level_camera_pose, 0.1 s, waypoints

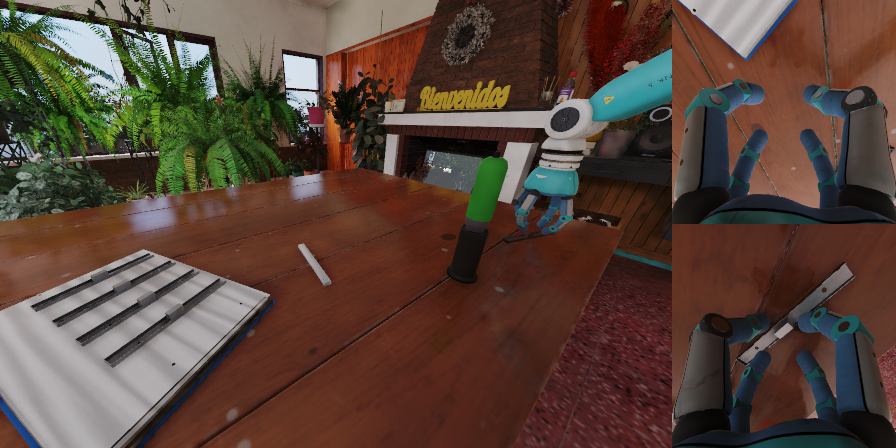R 446 214 458, 0 100 0, 30 0 -95, 38, tips 0 -25 123, 25 0 124, 0 26 123, -27 0 123. L -467 130 132, 0 100 0, 91 0 -41, 48, tips 0 30 123, 31 0 123, 0 -31 123, -31 0 123. Base. Head -29 25. Camera 248, 0 42 91, 100 0 0
R611554364500600500530500405038t500500500i500500500m500500500r500500500 L383532283500600500591500459048t500500500i500500500m500500500r500500500 B500500500 E500500

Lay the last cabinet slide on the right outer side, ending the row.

R611558364500600499530499405030t500504500i496500499m500494500r505500500 L383532283500600499592500460048r499500499 B500500499 E501500
